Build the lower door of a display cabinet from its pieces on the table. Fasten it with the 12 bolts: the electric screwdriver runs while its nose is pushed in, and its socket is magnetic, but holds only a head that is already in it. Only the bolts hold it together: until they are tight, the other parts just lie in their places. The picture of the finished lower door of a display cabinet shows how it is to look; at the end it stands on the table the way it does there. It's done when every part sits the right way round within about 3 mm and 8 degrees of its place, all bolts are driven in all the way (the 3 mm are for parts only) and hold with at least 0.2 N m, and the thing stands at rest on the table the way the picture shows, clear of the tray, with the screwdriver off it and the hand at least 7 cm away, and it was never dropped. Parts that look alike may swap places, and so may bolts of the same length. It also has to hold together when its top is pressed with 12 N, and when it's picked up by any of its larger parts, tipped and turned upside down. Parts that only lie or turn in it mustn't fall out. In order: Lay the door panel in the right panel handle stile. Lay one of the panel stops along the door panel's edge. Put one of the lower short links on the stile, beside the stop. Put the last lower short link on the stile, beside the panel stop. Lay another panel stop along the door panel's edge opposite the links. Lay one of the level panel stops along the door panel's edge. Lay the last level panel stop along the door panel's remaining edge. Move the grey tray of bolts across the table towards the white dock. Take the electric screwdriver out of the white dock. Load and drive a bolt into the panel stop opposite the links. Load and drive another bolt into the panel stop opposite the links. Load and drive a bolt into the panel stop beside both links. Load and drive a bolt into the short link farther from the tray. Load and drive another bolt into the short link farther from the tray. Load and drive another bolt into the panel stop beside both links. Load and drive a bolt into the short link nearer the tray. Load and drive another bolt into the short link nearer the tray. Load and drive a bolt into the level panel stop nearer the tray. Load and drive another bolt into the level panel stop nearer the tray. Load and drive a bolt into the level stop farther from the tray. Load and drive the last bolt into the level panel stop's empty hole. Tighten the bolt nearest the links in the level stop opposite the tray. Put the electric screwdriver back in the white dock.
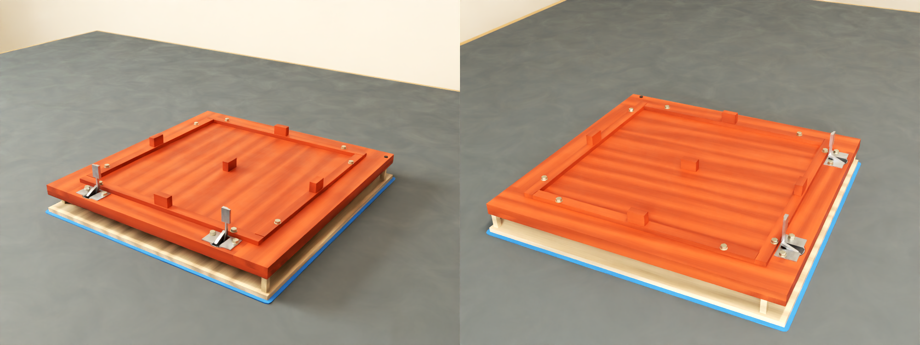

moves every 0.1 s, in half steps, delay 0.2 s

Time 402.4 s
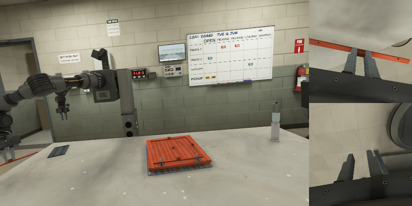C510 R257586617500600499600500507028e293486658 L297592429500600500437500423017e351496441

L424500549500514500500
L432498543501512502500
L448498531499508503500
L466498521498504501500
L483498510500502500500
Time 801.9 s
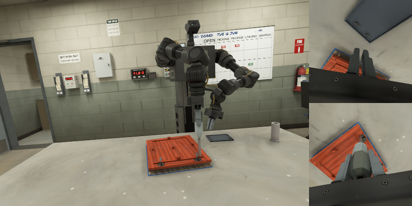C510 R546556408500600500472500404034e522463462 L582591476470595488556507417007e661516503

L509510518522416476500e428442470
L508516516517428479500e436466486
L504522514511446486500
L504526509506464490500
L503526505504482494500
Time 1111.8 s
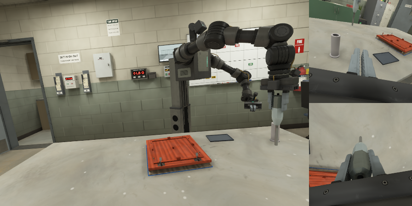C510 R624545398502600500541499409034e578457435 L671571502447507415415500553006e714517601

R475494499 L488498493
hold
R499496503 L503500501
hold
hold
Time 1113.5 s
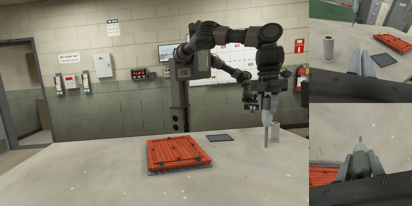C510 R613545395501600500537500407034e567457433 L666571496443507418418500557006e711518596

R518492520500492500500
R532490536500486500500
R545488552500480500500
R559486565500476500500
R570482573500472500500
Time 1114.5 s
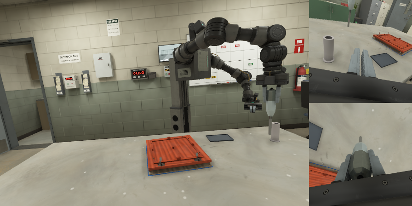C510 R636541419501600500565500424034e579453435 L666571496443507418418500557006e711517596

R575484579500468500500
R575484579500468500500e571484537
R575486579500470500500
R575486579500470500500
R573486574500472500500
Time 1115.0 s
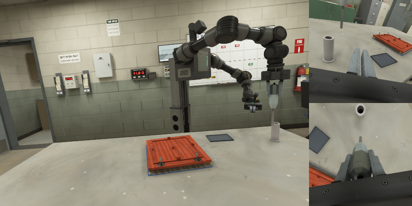C510 R657537441501600501585500448034e599449445 L666571496443507418418500557006e712518596

R560488560500476500500
R546488547499480498500
R531490532499486498500
R518494520500490500500
R509496509
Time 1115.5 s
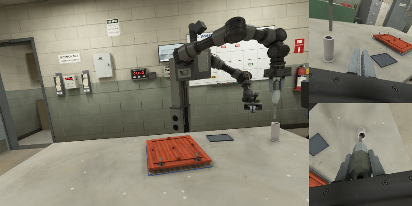C510 R671535455501600501594500465034e611448454 L666571496443507418418500557006e712518596

hold
hold
hold
hold
hold
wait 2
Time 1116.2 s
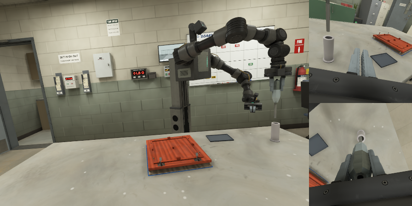C510 R673535457500600501595500468034e614448456 L666571496443507418418500557006e712518596

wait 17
R498498501
R496502497
R497508493
R495518489
R494530487
R496544491
R497558495
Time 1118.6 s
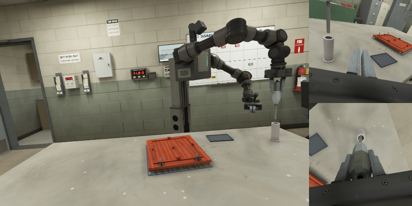C510 R672538455500600501595500468034e614451455 L666571496443507418418500557006e712518596

R499566498e507538501
R498566501
R499560503
R500552500
R500542500
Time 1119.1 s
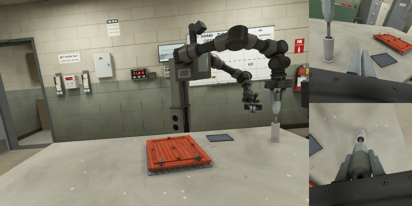C510 R672552454500600501595500468034e615459455 L666571496443507418418500557006e712518596

R499532498
R500520500
R498512501
hold
hold
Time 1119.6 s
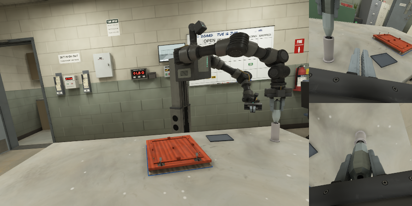C510 R672564454500600501595500468034e617468456 L666571496443507418418500557006e712518596

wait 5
R500498500
R500502500
R500504500
R500506500
R498506501
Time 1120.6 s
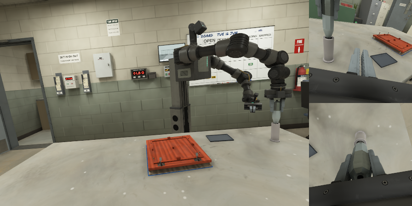C510 R672564454500600501595500468034e617468456 L666571496443507418418500557006e712518596

R498508501
R498508501
R501508502
R501506502
R500498500
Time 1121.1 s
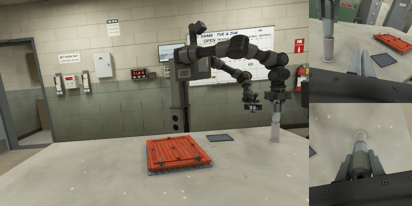C510 R672567454500600502595500468034e617470457 L666571496443507418418500557006e712518596

hold
hold
hold
hold
hold
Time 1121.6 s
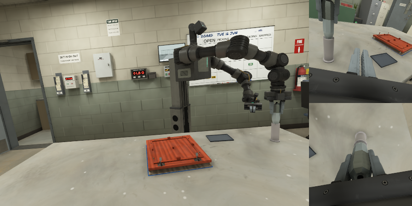C510 R672567454500600501595500468034e617470457 L666571496443507418418500557006e712518596

hold
hold
hold
hold
R500500500500500500526
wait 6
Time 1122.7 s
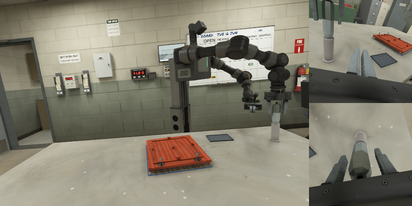C510 R672567454500600501595500468060e617470457 L666571496443507418418500557006e712518596

hold
R500498500
R500492500
R501480502
R500462500
R500446500
R499434498
R500428500
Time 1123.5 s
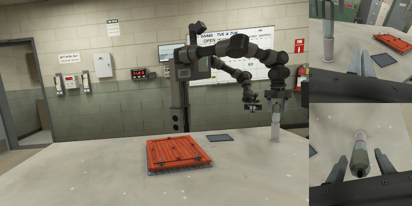C510 R672563454500600501595500468060e617467456 L666571496443507418418500557006e712518596

R498432501
R499440503
R498456501
R500472500
R500486500
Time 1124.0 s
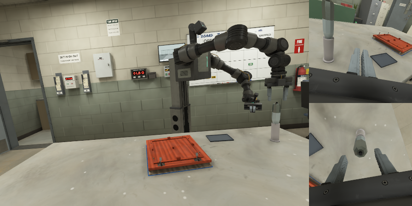C510 R672545454500600501595500468060e614455455 L666571496443507418418500557006e712518596

hold
hold
hold
hold
hold
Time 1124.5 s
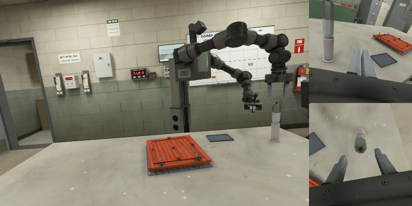C510 R672543454500600501595500468060e614454455 L666571496443507418418500557006e712518596

hold
hold
hold
hold
hold
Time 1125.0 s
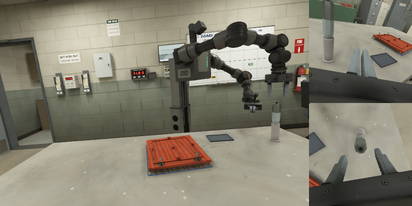C510 R672543454500600501595500468060e614454455 L666571496443507418418500557006e712518596

done
